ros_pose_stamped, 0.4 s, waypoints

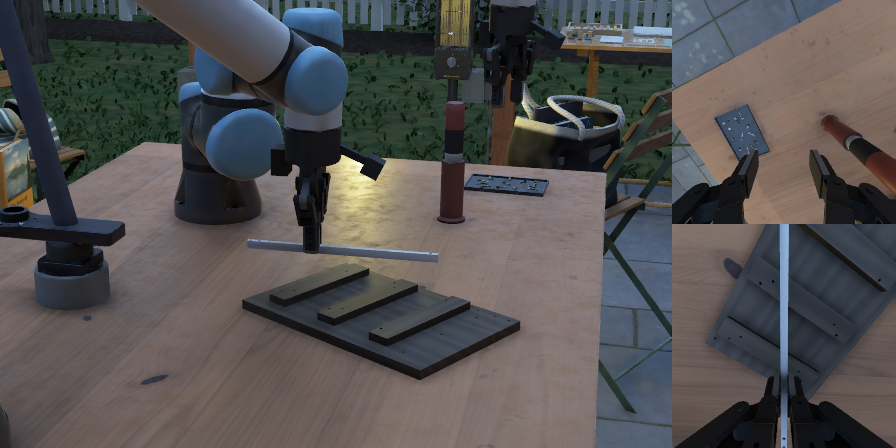R 325 68 858, 0 0 -100, 6 -100 0, 6. L 532 583 963, 0 0 -100, -43 -90 0, 55. Camera 687 -1263 1324, -23 92 -31, 97 24 0
right_pose: {position: {x: 0.3248, y: 0.0680, z: 0.8579}, orientation: {x: 1.000, y: 0.030, z: -0.002, w: 0.002}}
right_gripper: {position: 0.0057}
left_pose: {position: {x: 0.5318, y: 0.5832, z: 0.9626}, orientation: {x: 0.976, y: -0.219, z: 0.000, w: 0.002}}
left_gripper: {position: 0.0553}

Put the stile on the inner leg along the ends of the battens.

right_pose: {position: {x: 0.3833, y: 0.1087, z: 0.8522}, orientation: {x: 0.974, y: -0.225, z: 0.000, w: -0.001}}
right_gripper: {position: 0.0000}
left_pose: {position: {x: 0.4950, y: 0.6620, z: 0.9286}, orientation: {x: 0.976, y: -0.218, z: -0.001, w: -0.002}}
